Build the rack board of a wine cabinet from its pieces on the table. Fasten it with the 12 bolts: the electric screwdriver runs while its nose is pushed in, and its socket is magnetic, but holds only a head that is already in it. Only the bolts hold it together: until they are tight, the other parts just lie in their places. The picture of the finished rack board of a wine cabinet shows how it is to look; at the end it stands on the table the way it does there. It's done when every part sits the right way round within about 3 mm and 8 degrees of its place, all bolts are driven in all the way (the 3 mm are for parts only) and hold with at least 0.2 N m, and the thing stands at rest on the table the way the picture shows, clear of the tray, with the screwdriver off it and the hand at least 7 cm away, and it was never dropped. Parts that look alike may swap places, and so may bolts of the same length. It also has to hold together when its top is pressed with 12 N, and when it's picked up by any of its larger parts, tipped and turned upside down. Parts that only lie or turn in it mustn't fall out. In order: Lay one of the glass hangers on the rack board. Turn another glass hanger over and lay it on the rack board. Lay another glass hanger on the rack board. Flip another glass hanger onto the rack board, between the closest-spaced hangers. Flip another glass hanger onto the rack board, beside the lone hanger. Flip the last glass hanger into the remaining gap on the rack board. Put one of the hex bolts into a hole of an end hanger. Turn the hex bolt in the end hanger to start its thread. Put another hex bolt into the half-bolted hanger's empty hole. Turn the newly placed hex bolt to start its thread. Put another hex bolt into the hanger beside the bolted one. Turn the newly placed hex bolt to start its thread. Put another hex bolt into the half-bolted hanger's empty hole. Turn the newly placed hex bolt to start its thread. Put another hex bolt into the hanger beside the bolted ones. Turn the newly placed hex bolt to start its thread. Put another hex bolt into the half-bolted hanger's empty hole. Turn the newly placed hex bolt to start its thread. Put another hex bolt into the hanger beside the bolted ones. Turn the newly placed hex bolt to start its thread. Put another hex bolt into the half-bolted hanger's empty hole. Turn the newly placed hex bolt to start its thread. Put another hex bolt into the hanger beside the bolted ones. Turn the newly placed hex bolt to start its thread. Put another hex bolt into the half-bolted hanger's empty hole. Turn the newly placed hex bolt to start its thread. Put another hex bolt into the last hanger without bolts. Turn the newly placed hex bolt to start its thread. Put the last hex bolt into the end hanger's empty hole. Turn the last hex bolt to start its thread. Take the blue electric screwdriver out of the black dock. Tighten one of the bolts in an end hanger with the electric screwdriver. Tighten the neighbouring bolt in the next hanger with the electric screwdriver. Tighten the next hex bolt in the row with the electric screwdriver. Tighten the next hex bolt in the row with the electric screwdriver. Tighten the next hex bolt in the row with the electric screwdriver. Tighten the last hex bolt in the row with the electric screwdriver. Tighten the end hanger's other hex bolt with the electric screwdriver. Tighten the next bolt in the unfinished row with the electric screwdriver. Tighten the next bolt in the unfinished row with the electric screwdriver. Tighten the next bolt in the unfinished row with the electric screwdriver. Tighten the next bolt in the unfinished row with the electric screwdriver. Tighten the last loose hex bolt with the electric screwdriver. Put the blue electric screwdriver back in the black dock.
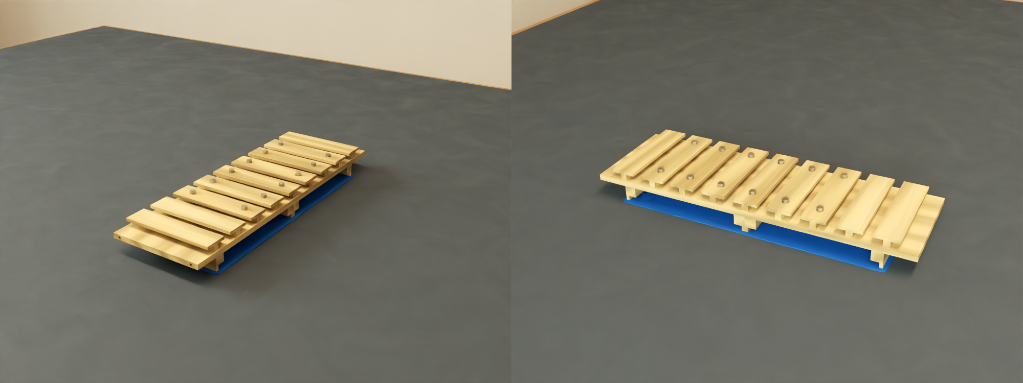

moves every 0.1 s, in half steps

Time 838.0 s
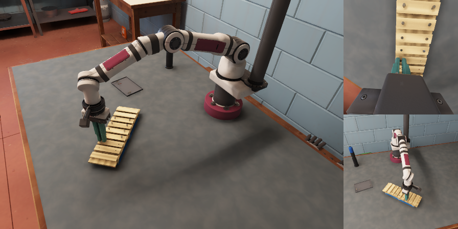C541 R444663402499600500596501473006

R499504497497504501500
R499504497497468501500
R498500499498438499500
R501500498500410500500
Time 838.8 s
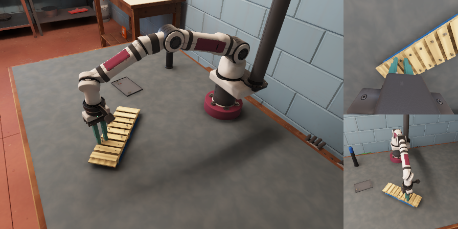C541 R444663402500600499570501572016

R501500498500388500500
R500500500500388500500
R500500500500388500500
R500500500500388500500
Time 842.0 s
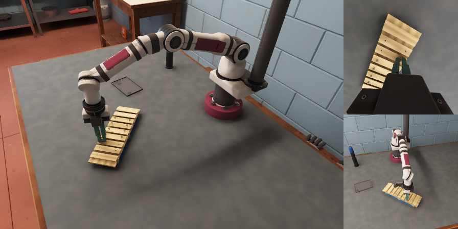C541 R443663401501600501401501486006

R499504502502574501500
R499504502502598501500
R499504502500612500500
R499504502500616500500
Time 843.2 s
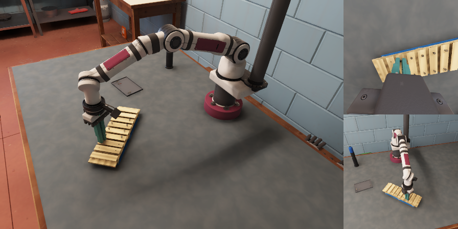C541 R444663402500600499559501581006

R503506499498618499500
R503506499498618499500
R503506499500618500500
R501506498500618500500
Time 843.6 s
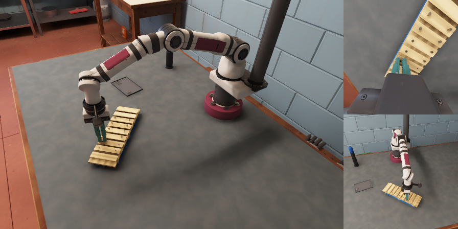C541 R444663402499600499599501511006

R501506498500618500500
R501506498500616500500
R501506498500616500500
R501506498500616500500
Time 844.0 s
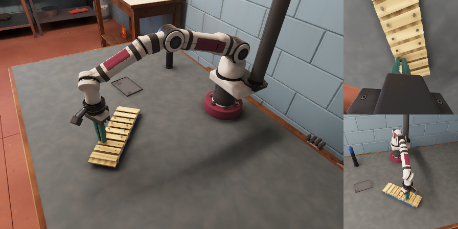C541 R444663402499600500576501435006

R499506497500608500500
R498506499500590500515
R498506499499558502510
R498504499499526502500
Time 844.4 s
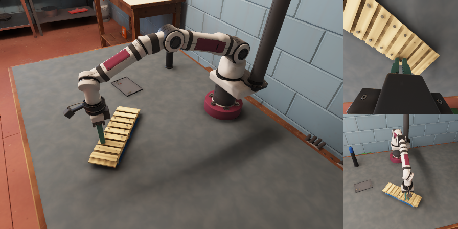C541 R444663402498600501532501405015

hold
hold
hold
hold
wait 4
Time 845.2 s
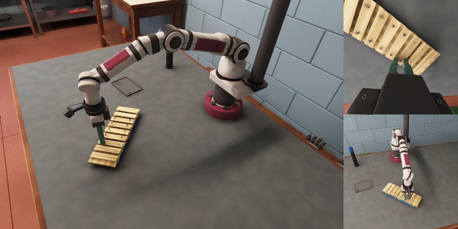C541 R444663401498600500531501405016

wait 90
R500496500
R500488500
R498478506500496500500
R495472518501484498500
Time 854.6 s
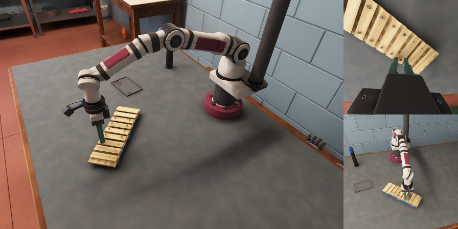C541 R444661402498600500532501405016

R493474536501466498500
R489480558499442497500
R488488577498420495495
R486492593498402495500
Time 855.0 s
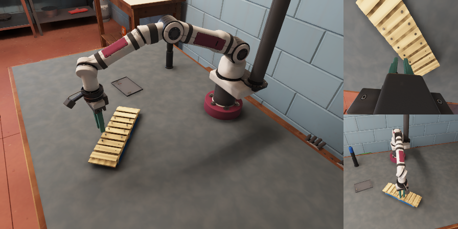C541 R442657413500600499565499424012

R488494603497392497500
R495496607495386496500
R501498608495384496500
R508498606493384497500
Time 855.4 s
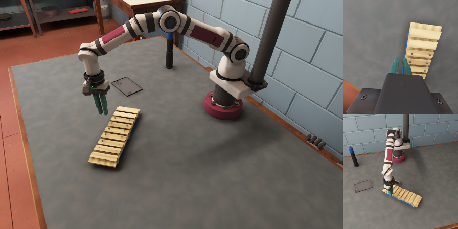C541 R440656434504600497600496492011

R511500605490384498500
R512500603490384498500
R517498601492386499500
R524496599489386500500
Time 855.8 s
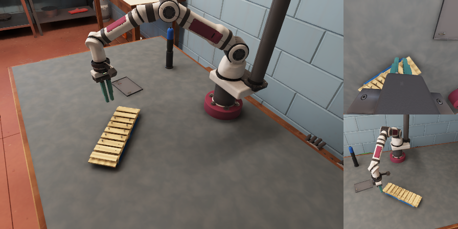C541 R443655456508600494574498568011

R531498598487386501500
R534502595486386503500
R538506592487386506500
R541512589487386506500
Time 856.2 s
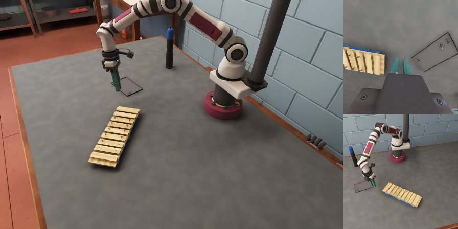C541 R449656475511599491502508600011

R542518580487394506500
R536526567487406506500
R529530552490426505500
R521534536494448504500
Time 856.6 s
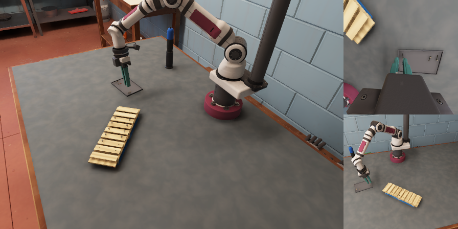C541 R456661489513599489440516578011

R512532520497470503500
R505528508
R501520503500496500500
R500512500
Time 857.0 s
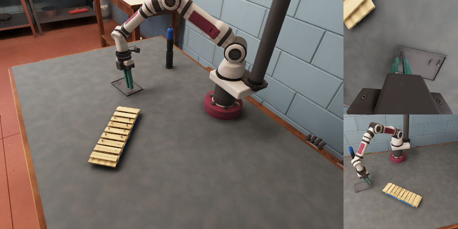C541 R458666492513599489430517569011

hold
hold
hold
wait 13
R501502498
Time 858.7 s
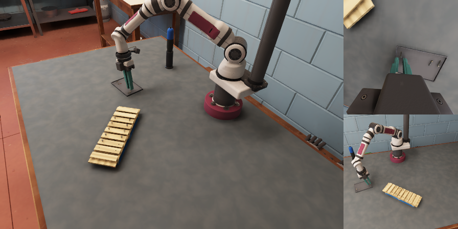C541 R458667492513599490430517569011

R501508496
R501514496
R501514498
R501512498
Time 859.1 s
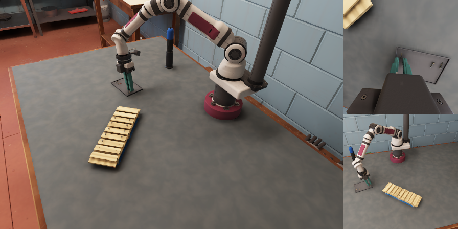C541 R458669491513599490430517569011

R501510498
R500508500
R500506500
R500506500
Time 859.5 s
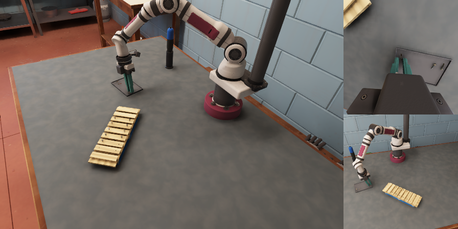C541 R458671491513599490430517569011

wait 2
R500504500500502500489
hold
R500504500500500500500
hold
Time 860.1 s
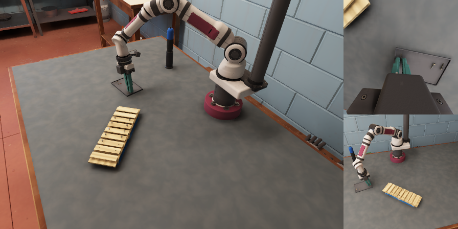C541 R458671491513599490430516570006

hold
R503504499
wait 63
R501502498
R500496500
R500486500
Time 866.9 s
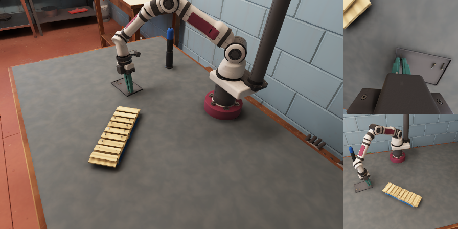C541 R458670491513599490430516569006

R500468500
R501456496502498501500
R500446483508492501500
R501442464517486500500
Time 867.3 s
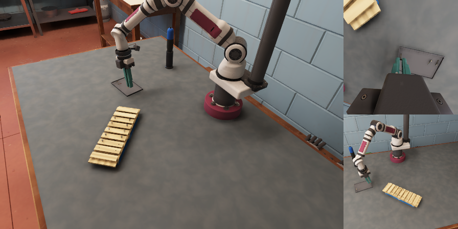C541 R458661489512599494427513567006

R501448442530478501500
R501460425536470501500
R501472415542464501500
R503482409544462502500
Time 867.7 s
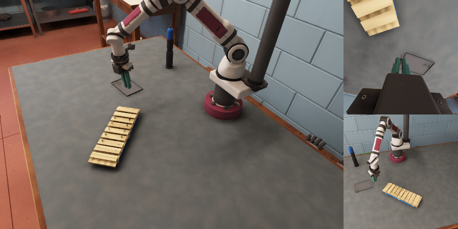C541 R458653473508597524414495551006

R502488405546462503500
R501494402545462505500
R499498403547462505500
R499500403548460503500
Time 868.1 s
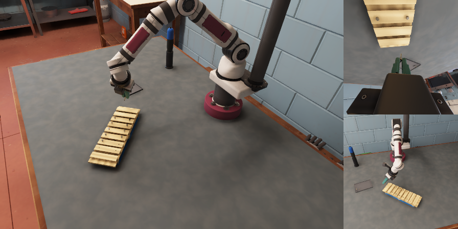C541 R458651453495583555404480521006

R498500400548460503500
R499498397548458503500
R499498397550458504500
R500500399550458504500
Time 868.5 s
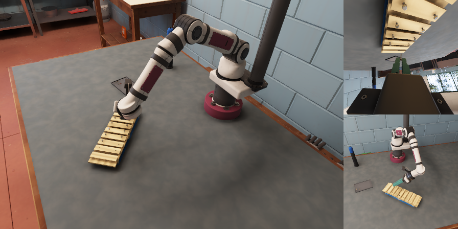C541 R458651432473559576404476485006

R500504399550458504500
R498506400550458504500
R497506402550458504500
R497508407546460503500
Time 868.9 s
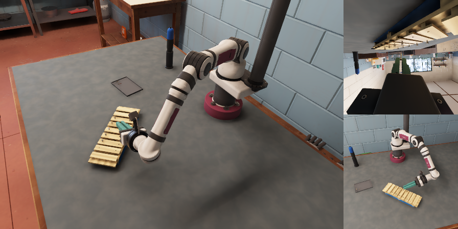C541 R458651411449530581414485451006

R498510422538466502500
R497512441531474503500
R497516463521482502500
R499520480511490500500
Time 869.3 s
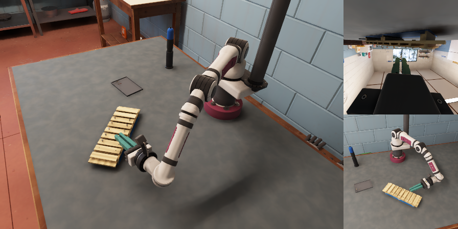C541 R458654400436513575424494436006

R498518495504496500500
R498514499
R497510501
R497508501
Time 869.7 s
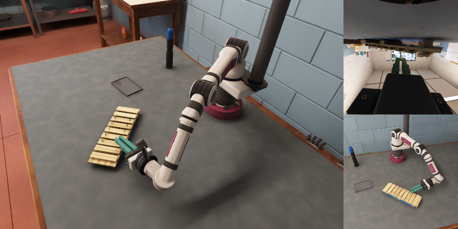C541 R458657399435513575424495435006

hold
R500502500
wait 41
R500502500
R500504500
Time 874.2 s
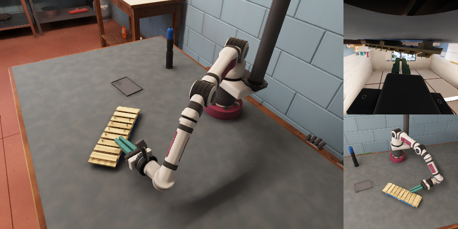C541 R458657399435513575424495435006

R500504500
R501504498
R501504498
R500504500
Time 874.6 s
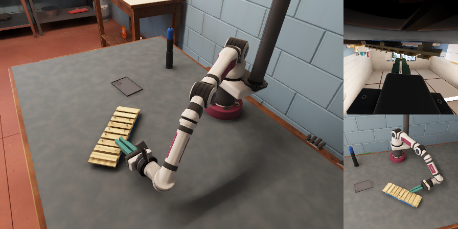C541 R458658399435513575424495435006

hold
R500502500
R500502500
R500504500
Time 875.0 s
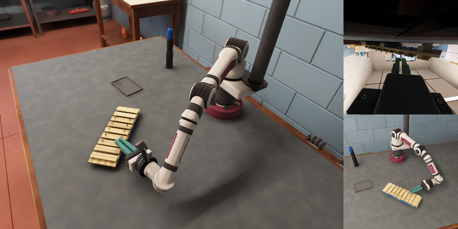C541 R458659399435513575424495435006

hold
R500504500
R500504500
R500504500
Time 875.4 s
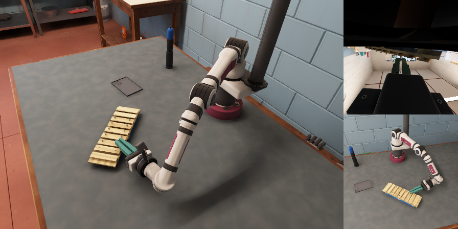C541 R458659399435513575424495435006

R500504500
R500504500
R500504500
R500504500
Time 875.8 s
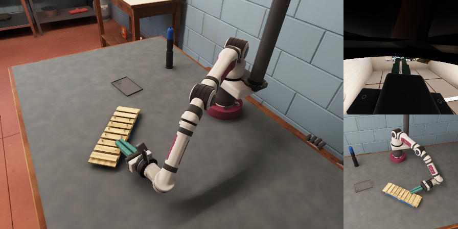C541 R458660399435513575424495435006

R500504500
R500504500
hold
hold
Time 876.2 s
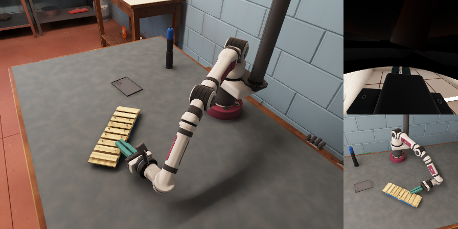C541 R458661399435513575424495435006

hold
hold
hold
hold
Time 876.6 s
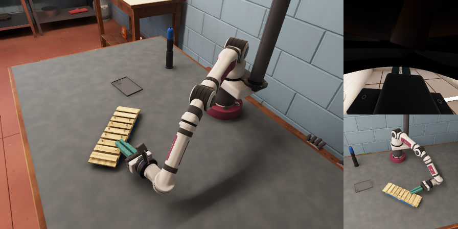C541 R458661399435513575424495435006

hold
hold
hold
hold
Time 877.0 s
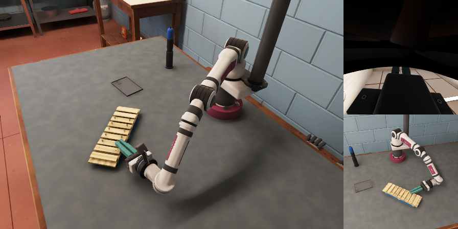C541 R458661399435513575424495435006

hold
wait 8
R502500501500500500515
R502500501500500500506
hold
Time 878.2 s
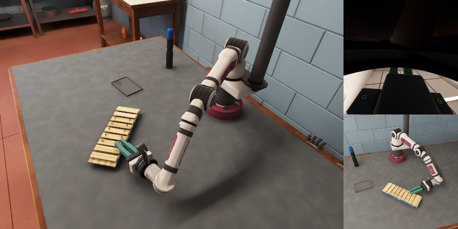C541 R458661399435513575424495435020

hold
hold
hold
R498498499497500497500
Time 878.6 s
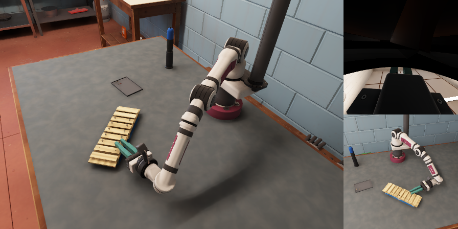C541 R458661399435513575424495435012

R498492499491500490500
R497490501481498482500
R499492502471498474500
R502496501465500467500
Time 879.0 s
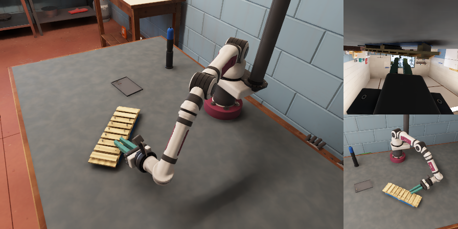C541 R458660399436529572425496435012

R503500499459500463500
R503502499456500459506
R502502501454500459500
R500502500454500459500
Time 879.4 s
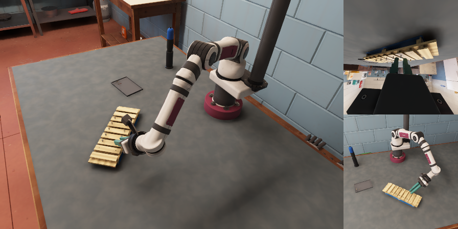C541 R458660399449564558424497435017

R500502500454500457500
R500504500454498457500
R502506501456498459500
R501506498456498459500
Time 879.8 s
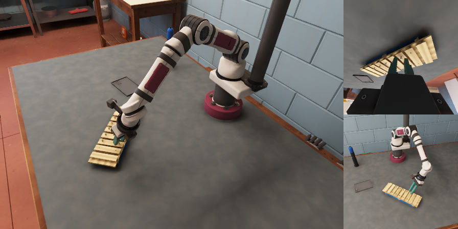C541 R459661399471590532424499435018

R501504498459500461500
R501504498462500466500
R501502498468500473500
R499502497476498480500
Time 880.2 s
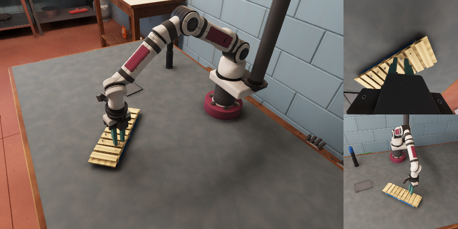C541 R459662399494600507424500435018

R501502498487498489500
hold
hold
hold
R500500500
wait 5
